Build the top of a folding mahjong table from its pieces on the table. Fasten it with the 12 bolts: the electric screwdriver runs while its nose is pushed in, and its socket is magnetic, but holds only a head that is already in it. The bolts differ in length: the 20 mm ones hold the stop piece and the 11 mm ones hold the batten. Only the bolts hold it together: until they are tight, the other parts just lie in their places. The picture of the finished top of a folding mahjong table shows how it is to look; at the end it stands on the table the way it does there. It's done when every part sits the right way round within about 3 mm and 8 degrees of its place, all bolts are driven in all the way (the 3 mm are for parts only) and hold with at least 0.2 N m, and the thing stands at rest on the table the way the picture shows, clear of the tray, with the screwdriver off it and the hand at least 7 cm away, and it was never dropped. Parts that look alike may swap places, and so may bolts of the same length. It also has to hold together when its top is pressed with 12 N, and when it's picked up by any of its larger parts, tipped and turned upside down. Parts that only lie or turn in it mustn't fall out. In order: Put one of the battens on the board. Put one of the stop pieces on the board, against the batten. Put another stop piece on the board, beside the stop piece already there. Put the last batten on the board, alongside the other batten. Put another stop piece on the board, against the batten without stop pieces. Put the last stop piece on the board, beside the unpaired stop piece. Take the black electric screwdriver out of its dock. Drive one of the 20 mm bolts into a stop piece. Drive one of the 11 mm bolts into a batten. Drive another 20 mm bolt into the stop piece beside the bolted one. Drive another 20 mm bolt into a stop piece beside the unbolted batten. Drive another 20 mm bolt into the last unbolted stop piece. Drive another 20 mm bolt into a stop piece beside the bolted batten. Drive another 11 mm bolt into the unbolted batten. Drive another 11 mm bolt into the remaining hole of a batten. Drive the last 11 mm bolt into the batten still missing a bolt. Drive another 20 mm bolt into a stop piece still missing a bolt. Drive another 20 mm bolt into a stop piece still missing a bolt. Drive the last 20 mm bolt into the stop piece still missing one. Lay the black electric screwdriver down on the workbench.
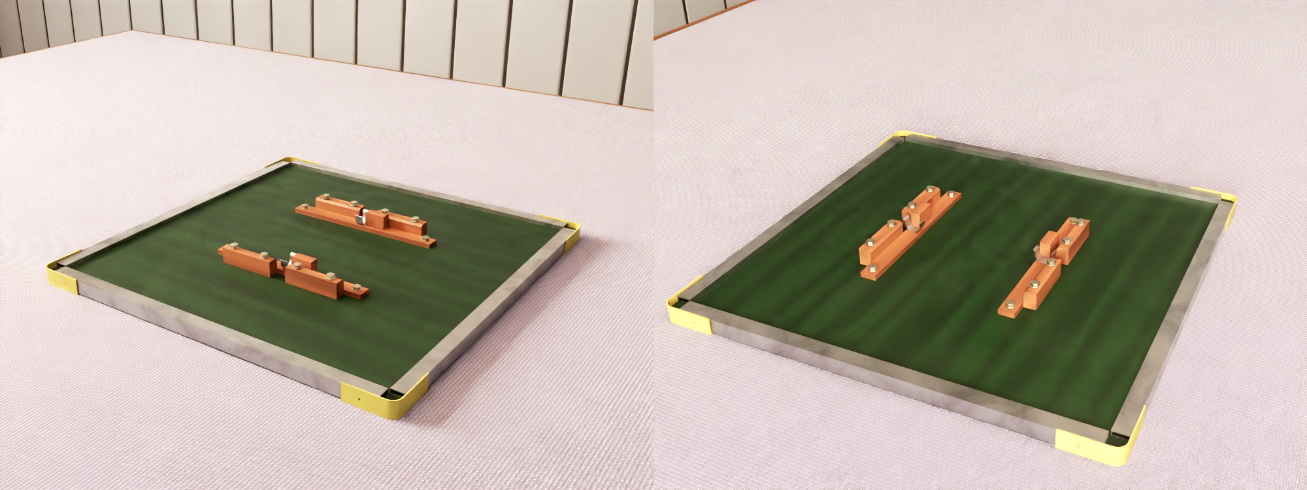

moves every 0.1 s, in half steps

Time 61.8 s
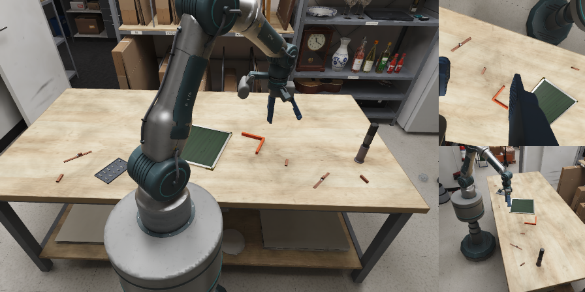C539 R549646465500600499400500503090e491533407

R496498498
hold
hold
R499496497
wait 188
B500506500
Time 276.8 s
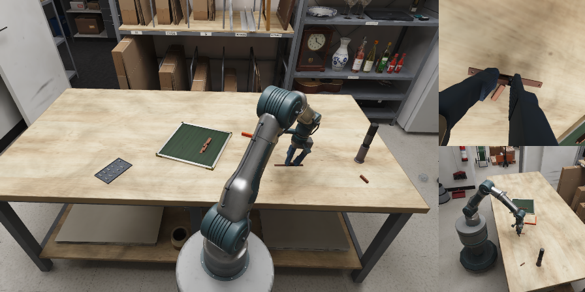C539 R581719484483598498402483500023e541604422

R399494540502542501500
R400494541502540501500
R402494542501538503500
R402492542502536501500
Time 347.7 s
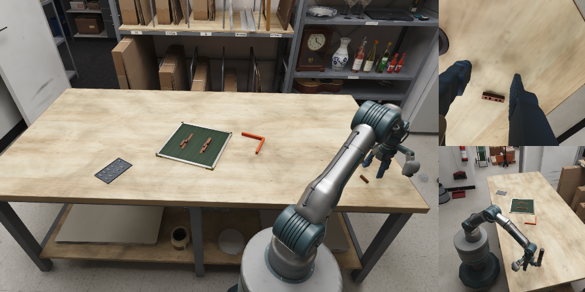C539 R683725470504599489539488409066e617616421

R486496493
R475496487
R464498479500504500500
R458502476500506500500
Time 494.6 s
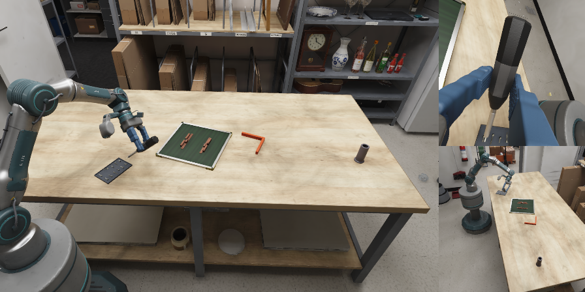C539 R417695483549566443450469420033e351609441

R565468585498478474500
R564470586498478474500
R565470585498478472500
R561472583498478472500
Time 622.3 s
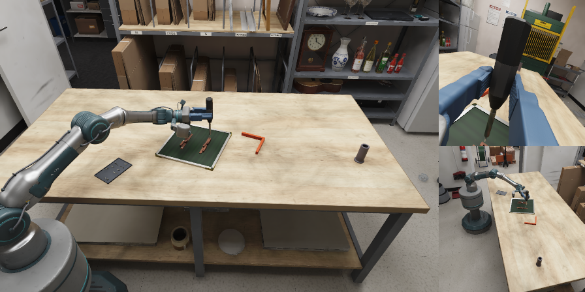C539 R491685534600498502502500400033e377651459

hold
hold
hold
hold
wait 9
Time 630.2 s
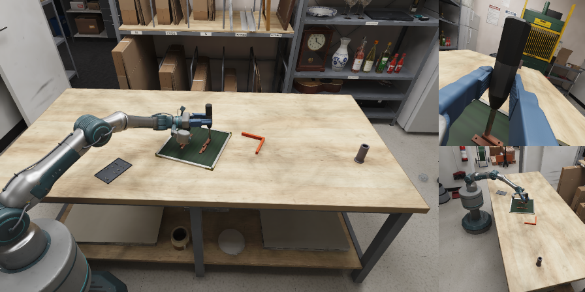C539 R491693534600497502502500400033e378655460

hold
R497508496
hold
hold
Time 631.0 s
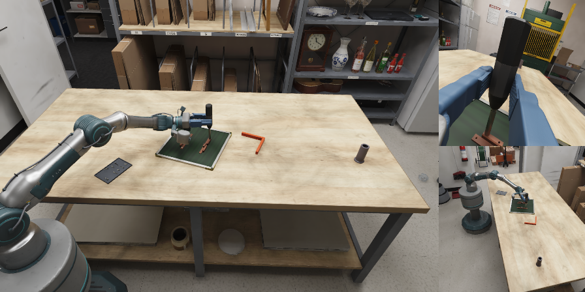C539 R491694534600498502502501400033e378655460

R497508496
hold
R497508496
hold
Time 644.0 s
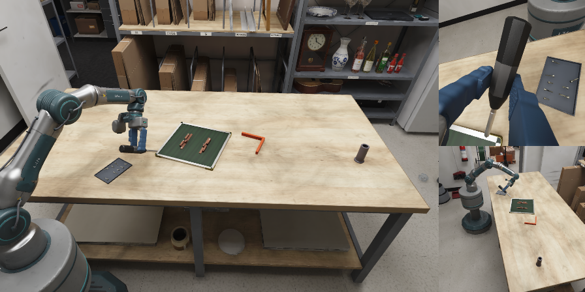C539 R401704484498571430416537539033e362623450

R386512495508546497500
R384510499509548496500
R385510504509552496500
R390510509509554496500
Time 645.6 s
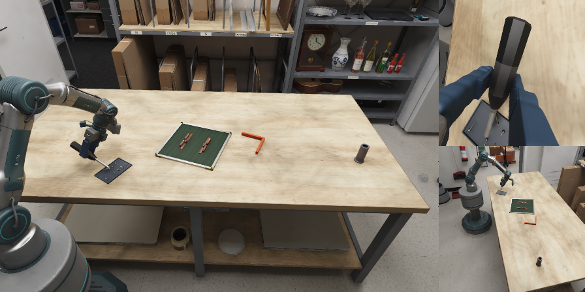C539 R344717496453586481527535590033e347605437

R500506496
R499502497
hold
hold
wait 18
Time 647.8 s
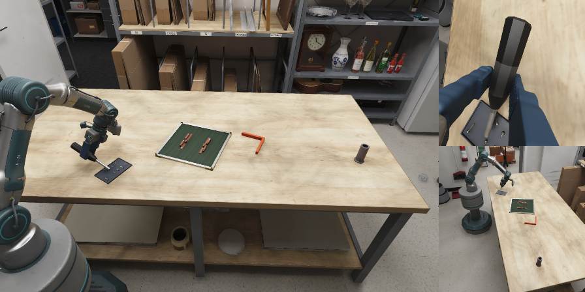C539 R344718496453586481527535590033e347605437

R502500496
R510508494
R516514490
R513512491
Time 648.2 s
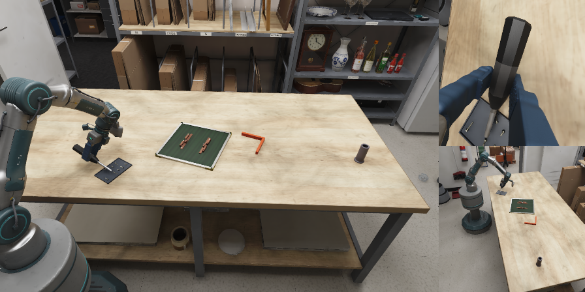C539 R346721495453586481527535590033e348606438

R508506493
R505500496
hold
hold
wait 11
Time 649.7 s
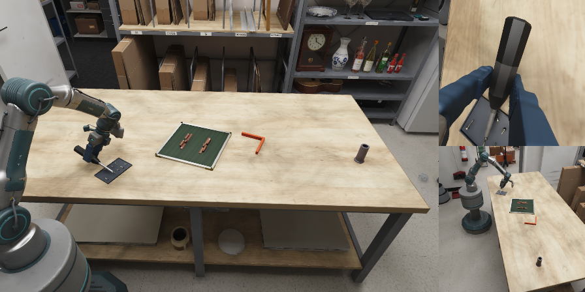C539 R347722494454586480527535590033e349606438

R503496499
R508496497
R508496497
hold
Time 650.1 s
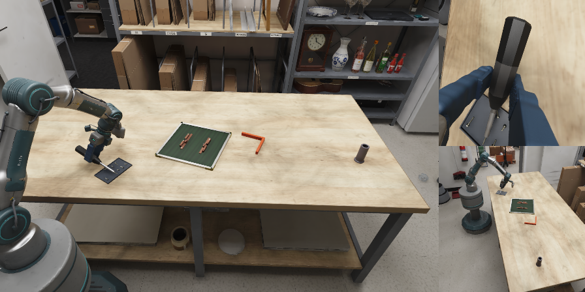C539 R349722494453586480527535590033e350606438

hold
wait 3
R504496497501502503500
R511498497501506503500
R513498496
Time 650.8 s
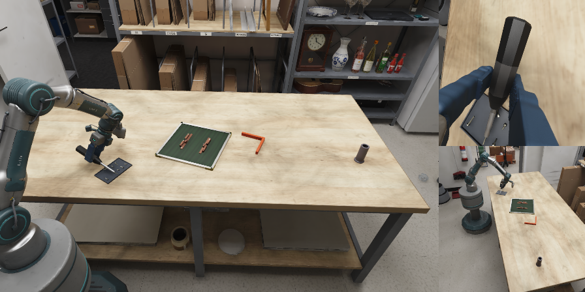C539 R350722494453586481529535589033e350607438

R509498496502502501500
R505496498513504496500
R504496500525510490500
R504494500531512489500
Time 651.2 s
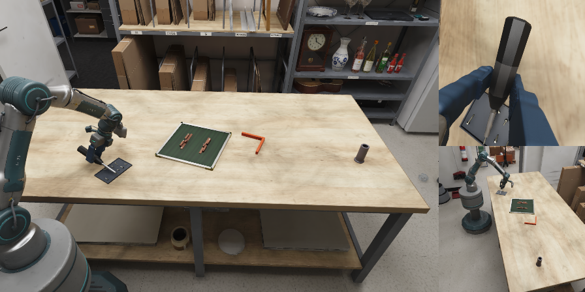C539 R351721494456589491534526590033e349603433

R504494500529514488500
R503496499520510492500
hold
R501498498
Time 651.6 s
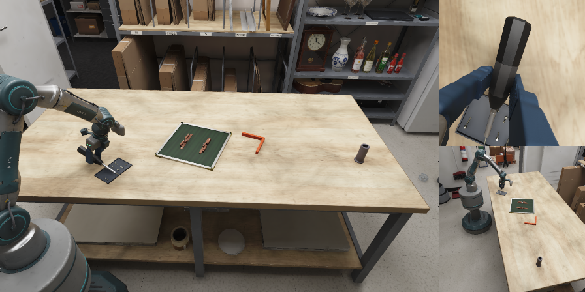C539 R352721494462592506541511591033e347598426

hold
hold
hold
R500496496
R500492496
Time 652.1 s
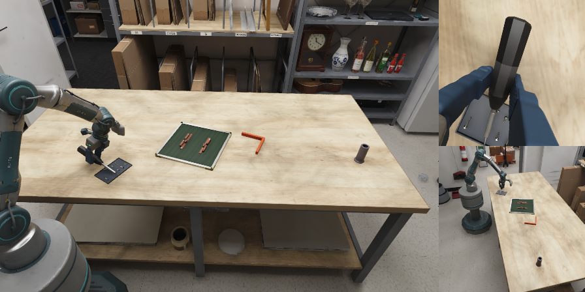C539 R352721494462592506541511591033e347598426

R502492496
R504492497
R501492498
R497490501
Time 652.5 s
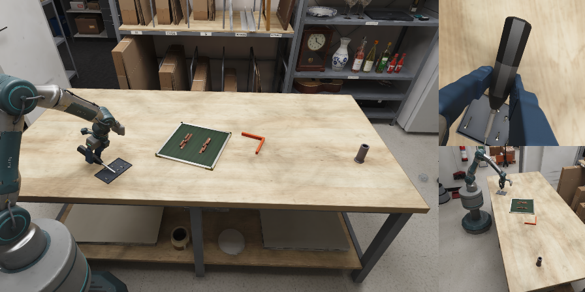C539 R352720494461592506541511591033e347598425

R490486502
R480482503
R470480501
R466478496
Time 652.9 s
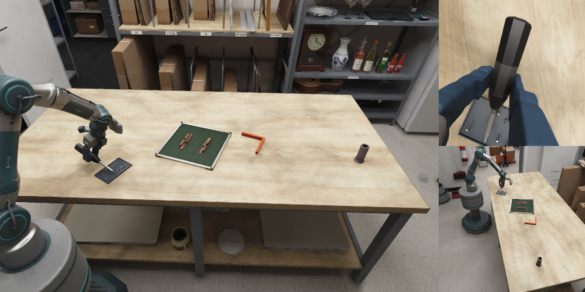C539 R349718495461592506541511591033e344597424

R474482493
R487490495
hold
hold
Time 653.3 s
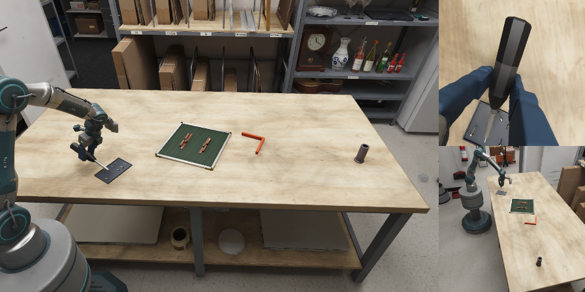C539 R345716494461592506541511591033e343595423

hold
hold
hold
hold
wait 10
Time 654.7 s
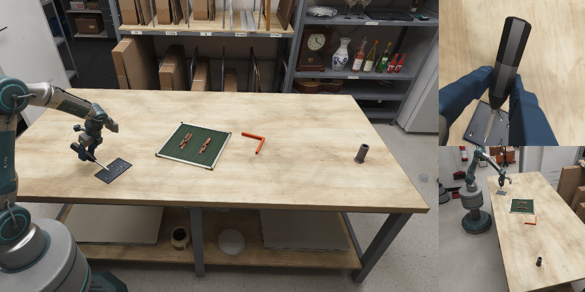C539 R345716494461592506541511591033e343595423

hold
hold
hold
hold
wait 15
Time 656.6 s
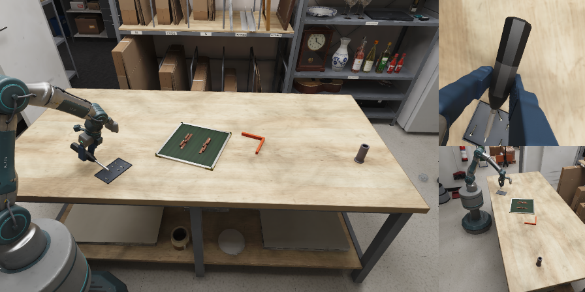C539 R345716494461592506541511591033e343595423

hold
hold
hold
hold
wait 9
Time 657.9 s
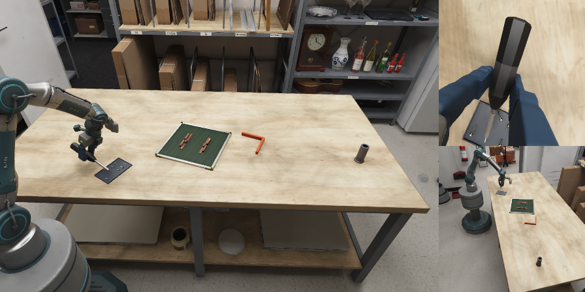C539 R345716494461592506541511591033e343596423

hold
R501490498
R504478500
R513468505501504503500
R532462516506510510500
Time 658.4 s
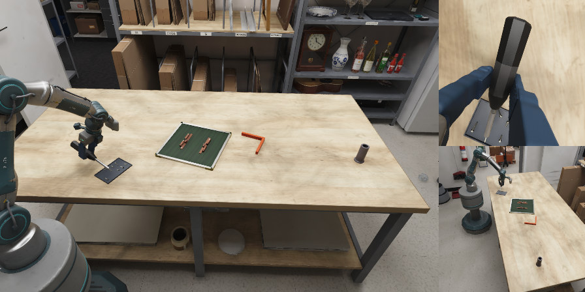C539 R347713495461592507542511590033e343595421

R553460527510516516500
R572460535512522520500
R584460538514526521500
R589460537517526520500
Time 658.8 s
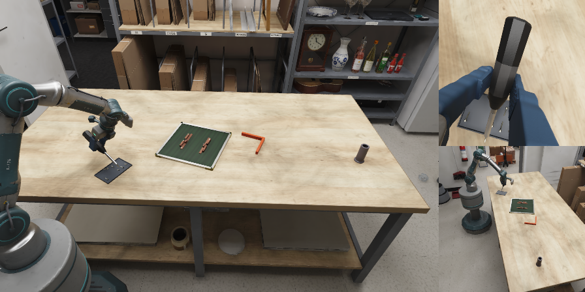C539 R361705502451585521553511584033e351597421

R591458533518524518500
R592462531517524515500
R595466533517522515500
R596472531517520515500
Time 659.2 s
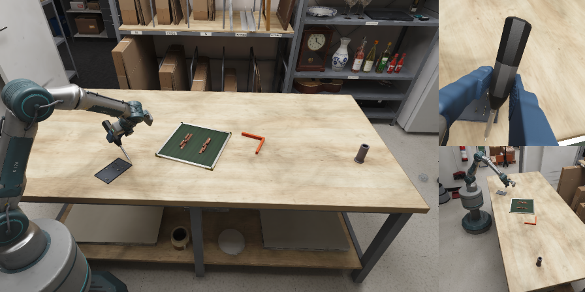C539 R381698510446575539566508575033e362601422

R596472531516520513500
R597472530516520513500
R597472530517520511500
R598474528517520511500
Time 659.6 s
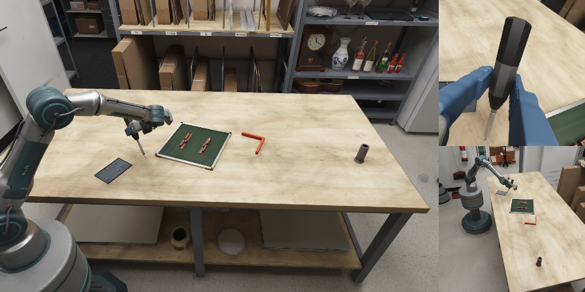C539 R402693516446564554575507566033e374609424

R599472526517520511500
R600474524519520512500
R601478522520520510500
R598480523520520508500
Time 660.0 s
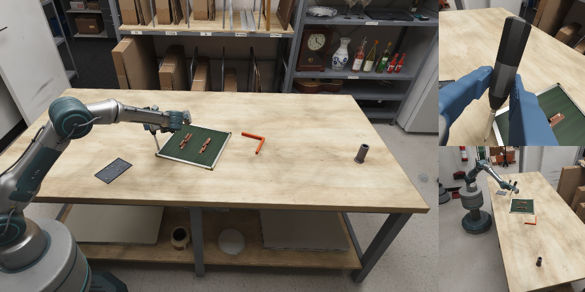C539 R420689521449554567582506557033e386618424

R598480523520520508500
R599480521520522508500
R604480517520522508500
R605480514523524507500
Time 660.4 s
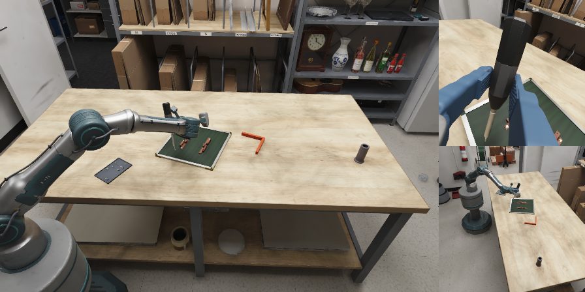C539 R445686527458539582590504544033e396630425

R605480511526524507500
R601480509528526507500
R594482505528526507500
R584484498529528506500
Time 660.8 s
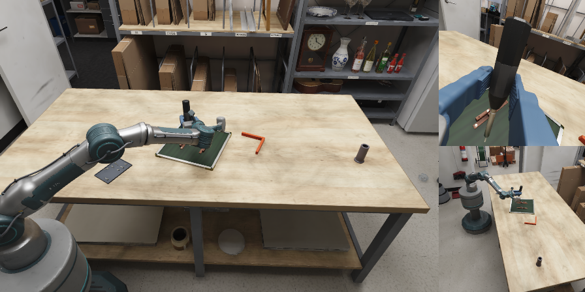C539 R467683529471520594596503529033e405642423

R575486494528526503500
R561490491524522501500
R551498492520518501500
R538506497515514501500
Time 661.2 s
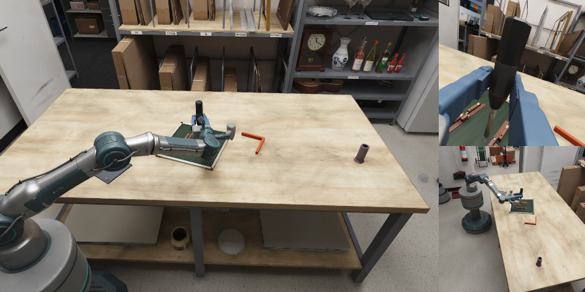C539 R481682528487503599599500513033e409649422

R527512500509508500500
R513514500
R504510500502502501500
hold
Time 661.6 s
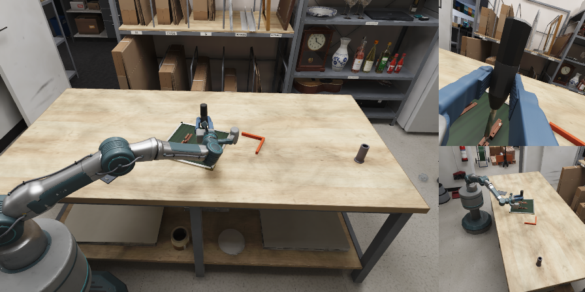C539 R485685528490499600600500510033e411654422

R496498498
hold
hold
hold
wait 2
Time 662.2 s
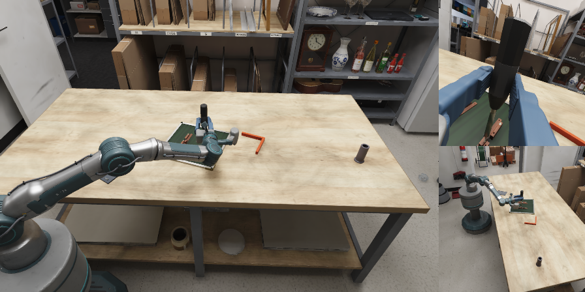C539 R485686528491499600600500509033e411655422

hold
hold
hold
hold
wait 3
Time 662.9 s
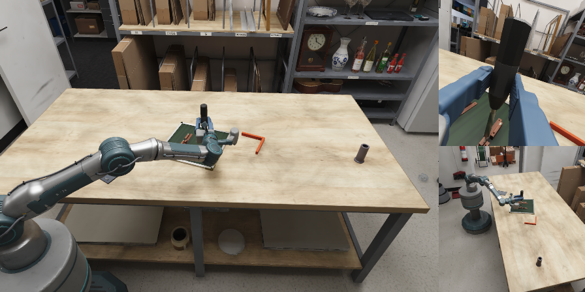C539 R485686528491499600600500509033e411655422

hold
hold
hold
hold
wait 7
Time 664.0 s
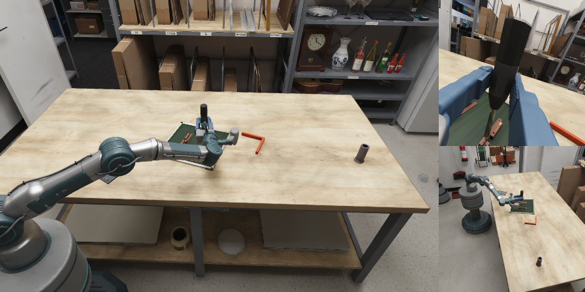C539 R485686528491499600600500509033e411655422

hold
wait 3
R497496496
R499502493
R500506491
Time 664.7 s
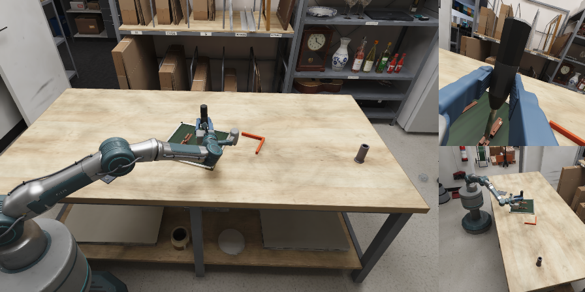C539 R485687527491499600600500509033e411655422

R501506494
R497504496
R496504498
R496502498
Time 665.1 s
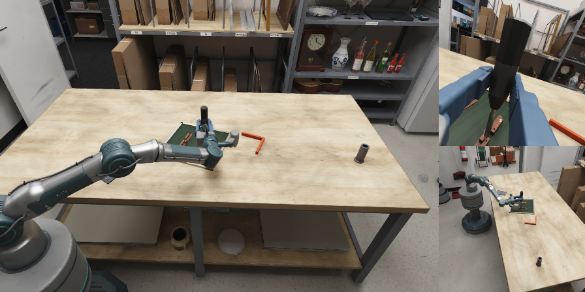C539 R486688527491499600600500509033e412656422

hold
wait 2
R496502498
hold
R496496498
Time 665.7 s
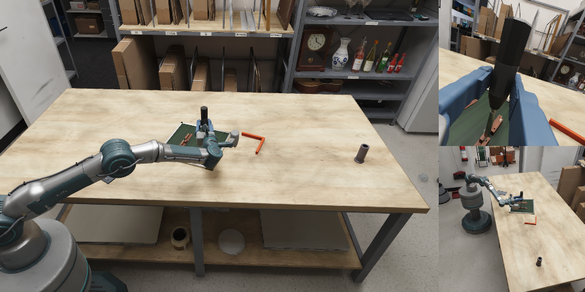C539 R486688527491499600600500509033e412656422

R499490497
R500488500
R500484500
R497486501
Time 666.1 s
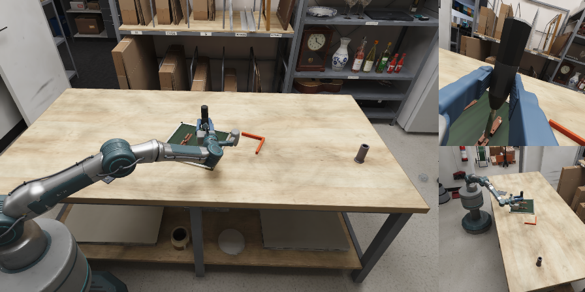C539 R486687528490499600600500510033e412656422

R498490499
hold
hold
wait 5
R496496498
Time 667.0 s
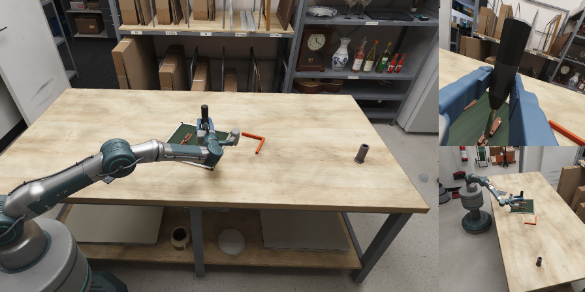C539 R486686528491499600600500509033e412656422

R496498498
hold
R497498496
R497498496
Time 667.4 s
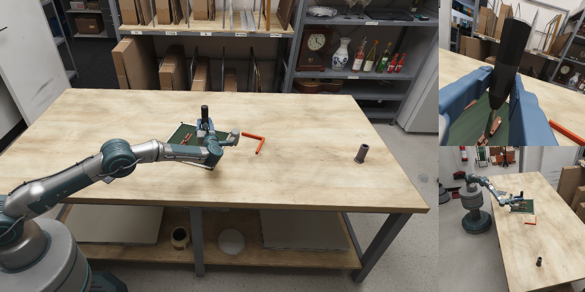C539 R486687528491499600600500509033e412656422

hold
R496498498
R496496498
hold
